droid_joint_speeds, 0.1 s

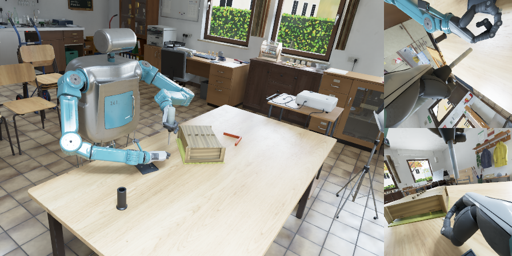R joints 41 28 -64 86 112 -24 -13, 443 45 64, -31 80 -50, 87 45 18, 0, tips 17 38 106, 19 51 108, 6 44 66. L joints 68 29 -71 122 15 -67 -36, 550 30 263, 94 15 -29, -5 95 31, 0, tips 37 -65 102, 20 -34 73, 5 -34 71. Torso joints 290. Base. Camera 1308 -997 841, -51 76 -40, 80 59 10

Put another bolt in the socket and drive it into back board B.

[-0.13, -0.23, 0.42, -0.34, 0.53, -0.37, -0.11, 1.00, 0.000, 0.000, 0.000, 0.000, 0.000, 0.000, 0.000, 0.000, 0.000, -0.03, -0.03, 0.00, 0.01, -0.09, -0.14, 0.06, 1.00, 0.000, 0.000, 0.000, 0.000, 0.000, 0.000, 0.000, 0.000, 0.000, 0.000, 0.000, 0.000, 0.00]
